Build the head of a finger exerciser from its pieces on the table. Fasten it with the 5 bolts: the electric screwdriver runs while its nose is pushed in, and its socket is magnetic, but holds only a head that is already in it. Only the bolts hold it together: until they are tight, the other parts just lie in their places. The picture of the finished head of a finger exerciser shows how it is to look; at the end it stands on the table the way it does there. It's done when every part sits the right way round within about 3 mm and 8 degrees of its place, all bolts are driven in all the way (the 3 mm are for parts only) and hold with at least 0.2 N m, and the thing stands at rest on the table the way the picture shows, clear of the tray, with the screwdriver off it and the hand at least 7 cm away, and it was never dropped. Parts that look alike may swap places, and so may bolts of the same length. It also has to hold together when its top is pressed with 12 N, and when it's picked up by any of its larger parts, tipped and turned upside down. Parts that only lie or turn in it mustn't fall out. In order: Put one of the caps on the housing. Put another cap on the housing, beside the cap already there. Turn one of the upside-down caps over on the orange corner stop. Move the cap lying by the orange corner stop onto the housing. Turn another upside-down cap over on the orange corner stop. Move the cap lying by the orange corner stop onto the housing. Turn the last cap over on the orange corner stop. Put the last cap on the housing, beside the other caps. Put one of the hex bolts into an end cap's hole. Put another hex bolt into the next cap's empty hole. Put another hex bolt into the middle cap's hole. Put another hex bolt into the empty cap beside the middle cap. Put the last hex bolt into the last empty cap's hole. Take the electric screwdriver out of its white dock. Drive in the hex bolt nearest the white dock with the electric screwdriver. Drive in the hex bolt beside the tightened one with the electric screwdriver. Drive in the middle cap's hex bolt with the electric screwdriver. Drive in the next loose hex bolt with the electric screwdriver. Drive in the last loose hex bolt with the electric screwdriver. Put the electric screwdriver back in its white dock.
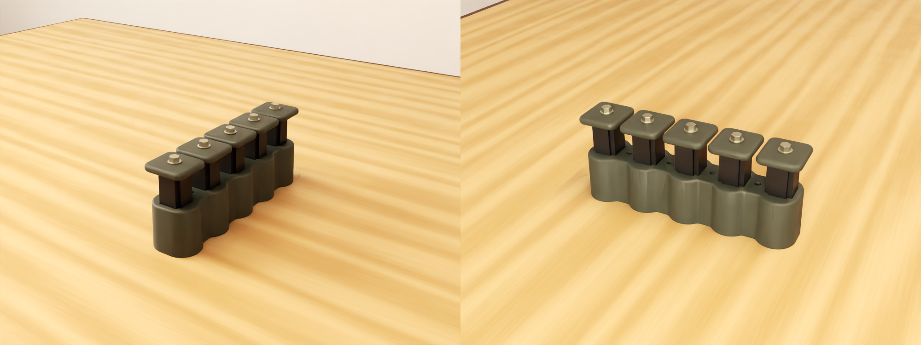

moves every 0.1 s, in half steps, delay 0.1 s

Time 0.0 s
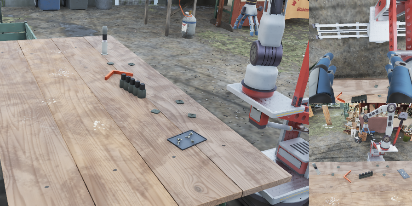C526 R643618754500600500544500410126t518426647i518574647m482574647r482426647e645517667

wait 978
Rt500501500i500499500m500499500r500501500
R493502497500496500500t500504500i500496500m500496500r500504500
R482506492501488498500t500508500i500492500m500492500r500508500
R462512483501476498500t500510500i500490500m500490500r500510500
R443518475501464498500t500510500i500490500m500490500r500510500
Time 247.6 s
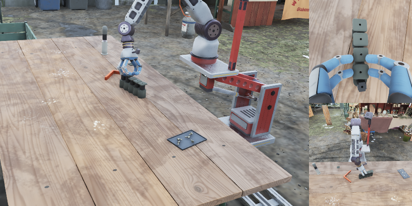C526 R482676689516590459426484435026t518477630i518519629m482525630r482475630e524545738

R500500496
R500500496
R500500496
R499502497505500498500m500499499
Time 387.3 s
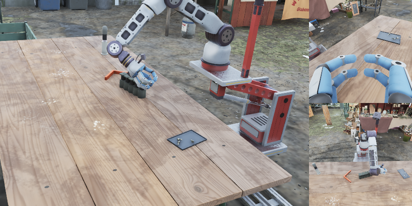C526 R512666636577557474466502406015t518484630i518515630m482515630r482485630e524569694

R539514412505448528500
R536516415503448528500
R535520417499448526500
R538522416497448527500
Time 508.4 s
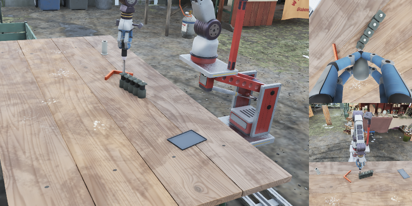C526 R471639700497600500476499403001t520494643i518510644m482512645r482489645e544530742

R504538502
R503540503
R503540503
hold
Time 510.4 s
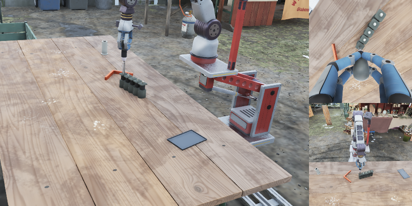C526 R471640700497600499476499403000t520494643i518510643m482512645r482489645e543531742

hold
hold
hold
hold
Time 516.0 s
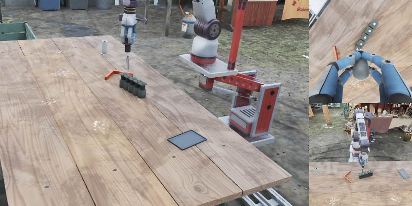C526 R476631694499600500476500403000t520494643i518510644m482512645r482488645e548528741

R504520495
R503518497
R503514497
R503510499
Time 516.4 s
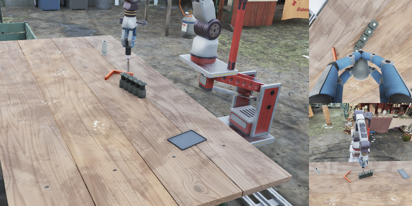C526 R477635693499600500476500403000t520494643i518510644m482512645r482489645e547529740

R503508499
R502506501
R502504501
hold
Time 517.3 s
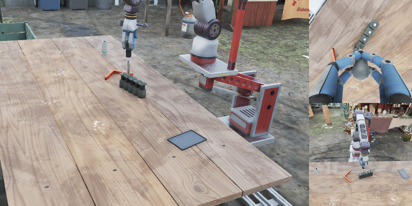C526 R478637693498600500476500403000t520494643i518510644m482512645r482489645e547530740

R500506500
R500506500
hold
hold
hold
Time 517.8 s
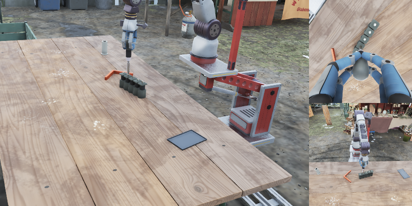C526 R477637693498600500476500403000t520494643i518510644m482512645r482489645e547530740

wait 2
R502512501
R502520501
R502528501
R502526501
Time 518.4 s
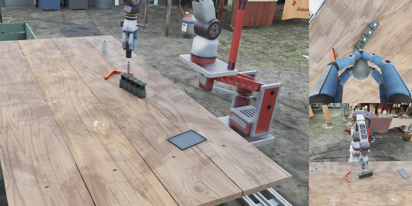C526 R478639693498600500476500403000t520494643i518510644m482512645r482489645e547530739

R502530501
R502536501
R502538501
R504540502t498523485i500462474
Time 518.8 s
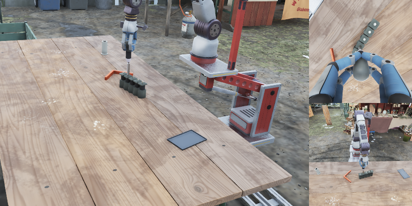C526 R477639692498600499476499403000t520494642i518510643m482512644r482489645e546530739

R504540502
R504542502
R503540503
R503538503503500497500
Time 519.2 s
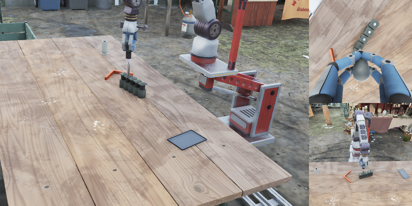C526 R477639692497600499476499403000t520495642i518510643m482512644r482489645e546530739

hold
hold
hold
hold
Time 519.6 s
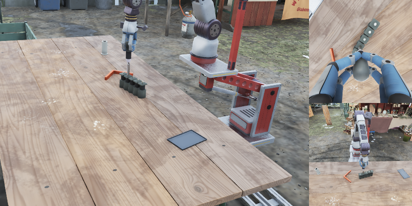C526 R477639692497600500477499403000t520495642i518509643m482512644r482489645e546530739

R504538502t498522486m500460473
hold
hold
hold
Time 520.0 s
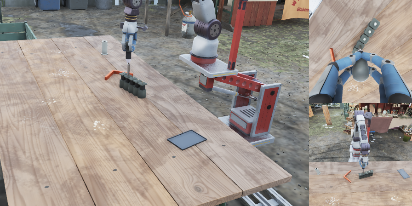C526 R477640692497600500477499403000t521496642i518509642m482511644r482488645e546530739

R504538502
hold
hold
hold
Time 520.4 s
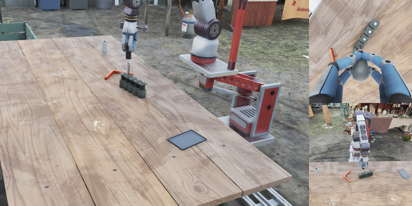C526 R477640692497600500477499403000t521496642i518509642m482511644r482488645e546530739

hold
R504538502
hold
hold
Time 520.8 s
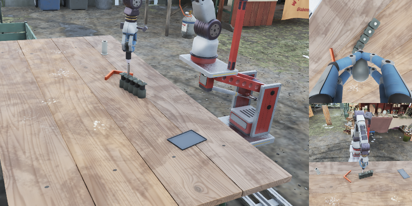C526 R477640692497600500477499403000t521496642i518509642m482511644r482488645e546530739

hold
R503538503
hold
R504538502
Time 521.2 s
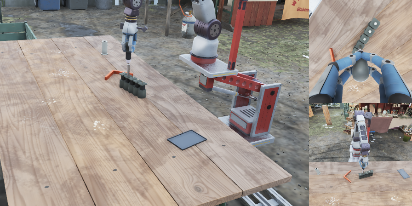C526 R477641692497600500477499403000t521496642i518509642m482511644r482488645e546530739

hold
hold
Ri500464476
R505538502
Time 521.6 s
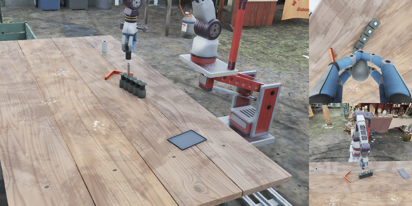C526 R477641692497600500477499403000t521497641i518508642m482511644r482488645e546530738

hold
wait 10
R504512502
R498408499
R496330494m500461473
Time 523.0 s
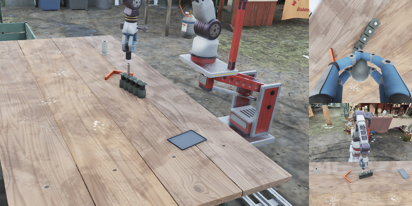C526 R477640693497600501476500403000t521497642i518508642m482511644r482488645e546530739

R507398490r500544468
R516538485m500461472
R523578478
R524532476
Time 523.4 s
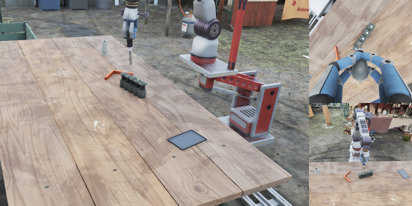C526 R478626691499600501476501403000t521497642i518508643m482511645r482487646e551528741

R520502476
R515500482
R509500491
hold
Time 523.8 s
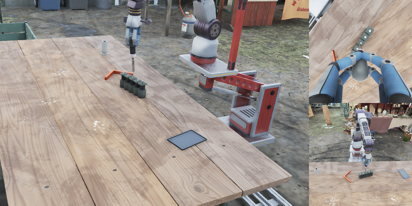C526 R483630686498600501476501403000t521497642i518508643m482511645r482487646e551528739

hold
hold
hold
hold
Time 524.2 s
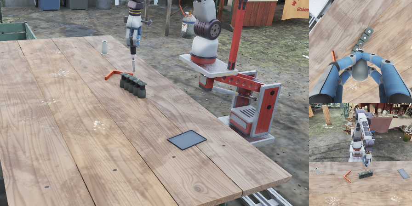C526 R483631686499600501476501403000t521497642i518508643m482511645r482487646e551528738

hold
hold
hold
hold
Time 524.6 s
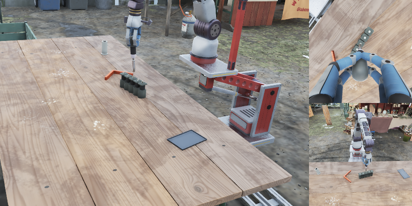C526 R483631686499600501476501403000t521497642i518508643m482511645r482487646e551528738

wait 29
R500500500
R503502499501500503500
R508508497499500506500
R512512497500500509500
R514516498500500509500
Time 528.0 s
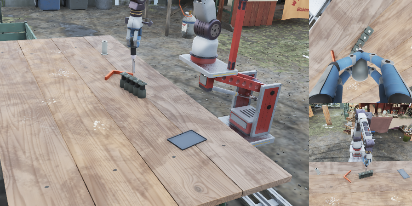C526 R484632686496600501476500403000t521497642i518508643m482511645r482487646e552528738

R512516497501500507500
R508514497500500504500
R504512500501500503500
R502510501
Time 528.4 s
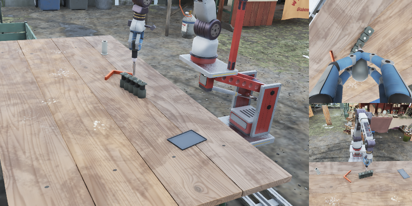C526 R486635685491600501477499403000t521497642i518508643m482510645r482487646e554527738

R500508500
R499506497
hold
R500506500
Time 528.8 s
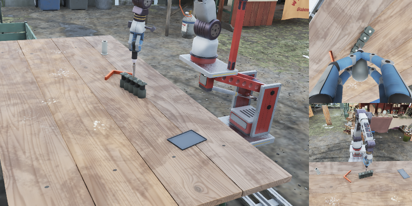C526 R486637685491600502476499403000t521497642i518508643m482510645r482487646e554527738

hold
R500506500
R500506500
R500508500
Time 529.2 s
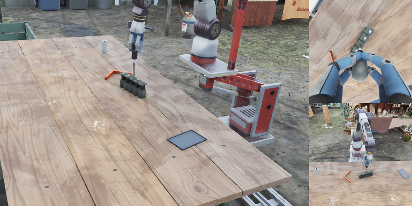C526 R486637685491600502476499403000t521497642i518508643m482510645r482487646e553528737

hold
hold
hold
hold
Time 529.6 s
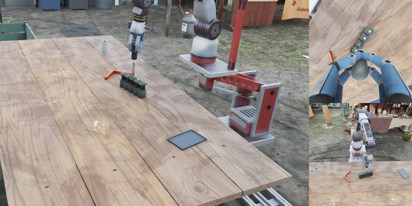C526 R486637685491600501476499403000t521497642i518508643m482510644r482487646e553528737

hold
hold
hold
R500508500
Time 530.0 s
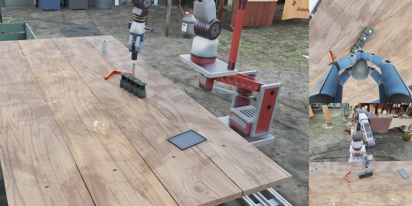C526 R486638685491600502476499403000t521497642i518508643m482510645r482487646e553528737

R500516500
R502522501
R501526503
R501530503
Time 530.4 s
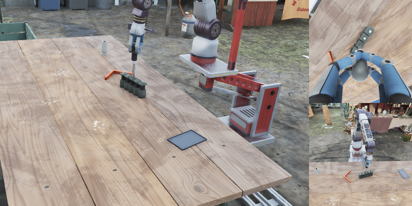C526 R486639685490600501476499403000t521497641i518508642m482510644r482487646e553528737

R501534503
R502538501r500544469
R502538501
R501540503
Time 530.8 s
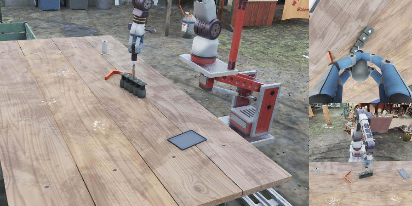C526 R485639685490599501476498403000t521498641i518508642m482510644r482487645e553528737

hold
hold
R503536503
hold
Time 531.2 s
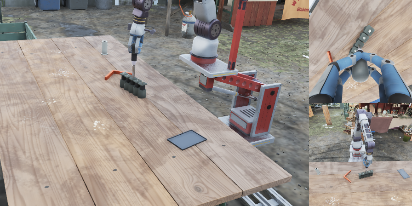C526 R485640685490599501476498403000t521498641i518508642m482510644r482487645e552528737

R503536503
hold
R503536503
hold
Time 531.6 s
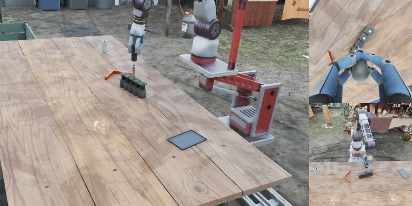C526 R485640685490599501476498403000t521498641i518508642m482510644r482487645e552528737

R503536503
hold
R501536503
R501536503
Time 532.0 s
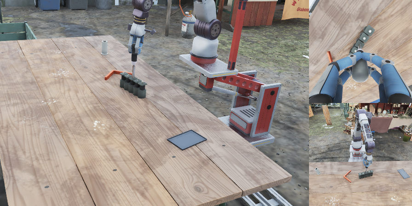C526 R486640685490599501476498403000t521498641i518508642m482510644r482487645e552528737

hold
R503536503
hold
R503538503
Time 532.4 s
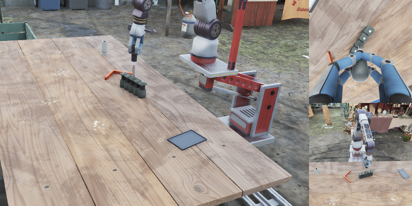C526 R485640685490599501476498403000t521498641i518508642m482510644r482487645e552528737

hold
hold
hold
hold
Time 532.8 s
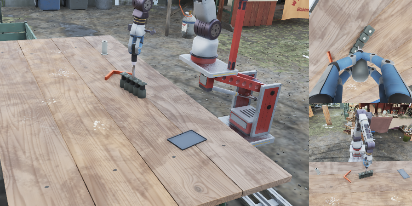C526 R485641685490599501476498403000t521498641i518508642m482510644r482487645e552528736

hold
hold
R501536503
Ri500465477
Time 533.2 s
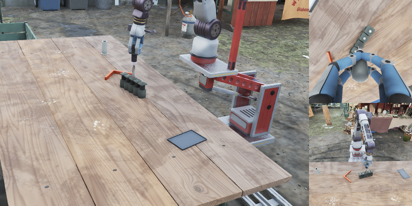C526 R486641685490599501477498403000t521497641i518508642m482511644r482488645e552528736

R501538503
hold
R503536503
hold
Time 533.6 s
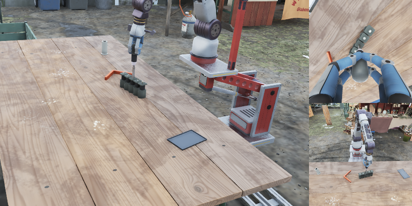C526 R485641685490599501477498403000t521498641i518508642m482510644r482487645e552528736

hold
R501538503
hold
hold
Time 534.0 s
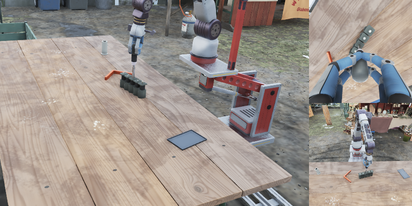C526 R485641685490599501476498403000t521498641i518508642m482510644r482487645e552528736

R503536503
hold
hold
hold
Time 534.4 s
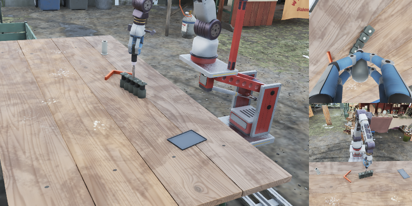C526 R485641685490599501476498403000t521498641i518508642m482510644r482487645e552528736

hold
hold
R503520503
R504430502
R506350501
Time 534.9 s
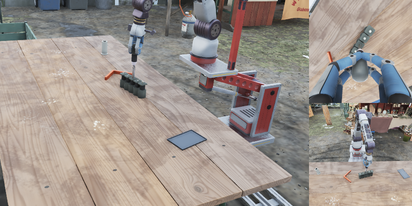C526 R486640685491600501476499403000t521498641i518508642m482510644r482487646e552528736

R509390495i500464475r500545468
R509506489
R510558478
R514530473501500498500
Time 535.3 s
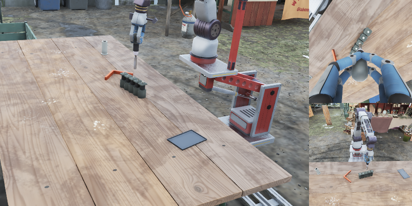C526 R488628684491600502476500403000t521498641i518508642m482510644r482487646e558525740

R512508473
R511504481
R507500490
hold
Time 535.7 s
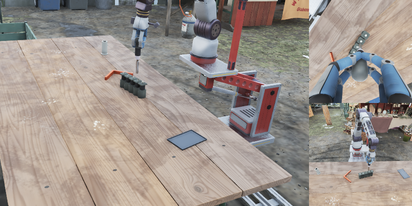C526 R490630679492600502476500403000t521498641i518508642m482510644r482487646e556527737

hold
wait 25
R503500499
R504500500499500502500
R512504499499500506500
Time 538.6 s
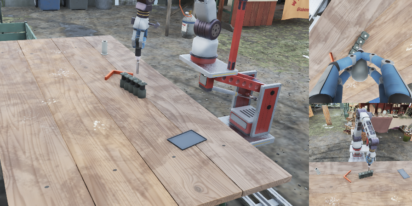C526 R490631679492600502476500403000t521498641i518508642m482510644r482487646e557527737

R521506498500500511500
R528508497501500513500
R529510498500500515500
R529512498500500515500
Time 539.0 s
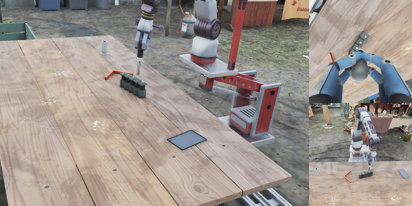C526 R494632678484599502476498403000t521498641i518508642m482510644r482487646e560525738

R529510498498500514500
R523508497500500511500
R516506498499500508500
hold
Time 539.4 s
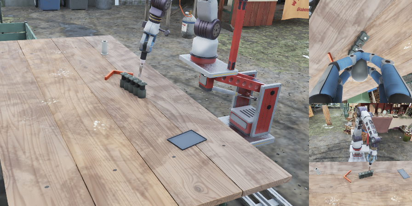C526 R499634678475597501477495403000t521498641i518508642m482510644r482487646e565523739

hold
R500500500
hold
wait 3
R500498500502500501500
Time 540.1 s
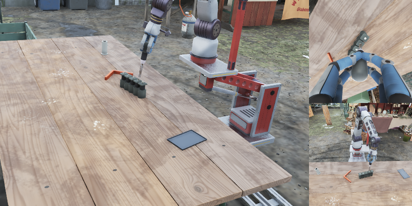C526 R500635678474597501477494403000t521498641i518508642m482510644r482487646e566523739

hold
hold
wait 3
R500500500
R500502500
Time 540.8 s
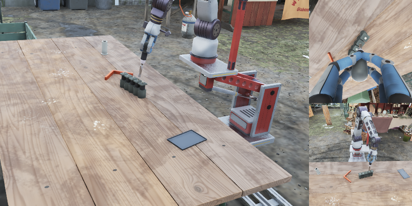C526 R500635678474597501477495403000t521498641i518508642m482510644r482487646e566523739

R499504502
R499506502
R499506502
R500506500
